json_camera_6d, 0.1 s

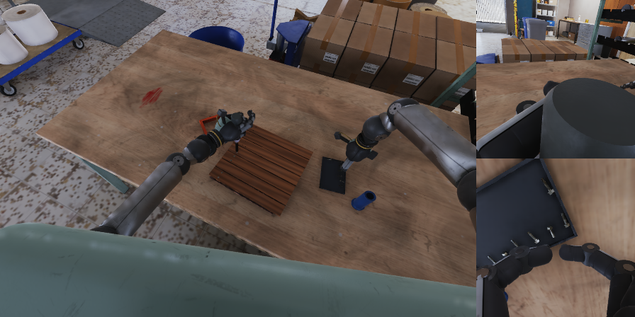R 431 20 848, 3 48 88, 61 -70 36, 6, tips 0 -13 129, 23 102 130, 0 11 130, -23 103 129. L 45 -161 751, 74 -59 31, 67 62 -41, 0, tips 0 -3 137, 23 31 54, 0 16 78, -23 34 49. Base. Camera 769, 0 -52 -86
{"right": {"position": [0.431, 0.020, 0.848], "rotation": [-0.791, -0.524, 0.317, 0.612, -0.702, 0.364], "gripper": 0.006, "thumb": [0.000, -0.013, 0.129], "index": [0.023, 0.102, 0.130], "middle": [0.000, 0.011, 0.130], "ring": [-0.023, 0.103, 0.129]}, "left": {"position": [0.045, -0.161, 0.751], "rotation": [-0.049, -0.516, -0.855, 0.667, 0.621, -0.413], "gripper": 0.000, "thumb": [0.000, -0.003, 0.137], "index": [0.023, 0.031, 0.054], "middle": [0.000, 0.016, 0.078], "ring": [-0.023, 0.034, 0.049]}, "base": [0.000, 0.000, 0.000]}

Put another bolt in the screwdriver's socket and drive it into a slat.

{"right": {"position": [0.431, 0.019, 0.848], "rotation": [-0.791, -0.524, 0.317, 0.611, -0.702, 0.364], "gripper": 0.006, "thumb": [0.000, -0.013, 0.129], "index": [0.023, 0.102, 0.129], "middle": [0.000, 0.011, 0.130], "ring": [-0.023, 0.103, 0.129]}, "left": {"position": [0.043, -0.163, 0.752], "rotation": [-0.048, -0.518, -0.854, 0.667, 0.620, -0.413], "gripper": 0.000, "thumb": [0.000, -0.018, 0.131], "index": [0.022, -0.010, 0.021], "middle": [0.001, -0.012, 0.019], "ring": [-0.022, -0.012, 0.019]}, "base": [0.000, 0.000, 0.000]}
